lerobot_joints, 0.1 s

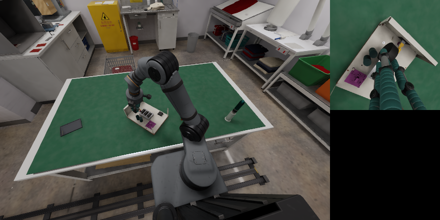R joints 10 -51 31 105 -8 35 -96, 544 255 126, 17 16 -97, 79 57 24, 27. Torso joints 708. Base. Camera 12 153 773, 58 -13 -80, -22 -98 0
{"j1.pos": 10.2, "j2.pos": -50.7, "j3.pos": 30.5, "j4.pos": 105.0, "j5.pos": -8.4, "j6.pos": 35.3, "j7.pos": -95.7, "grip.pos": 21, "t1.pos": 708.0, "forward.pos": 0.0, "left.pos": 0.0, "turn_left.pos": 0.0}

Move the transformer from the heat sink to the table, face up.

{"j1.pos": 9.6, "j2.pos": -49.7, "j3.pos": 28.9, "j4.pos": 107.2, "j5.pos": -7.4, "j6.pos": 34.7, "j7.pos": -82.7, "grip.pos": 16, "t1.pos": 708.0, "forward.pos": 0.0, "left.pos": 0.1, "turn_left.pos": 0.0}
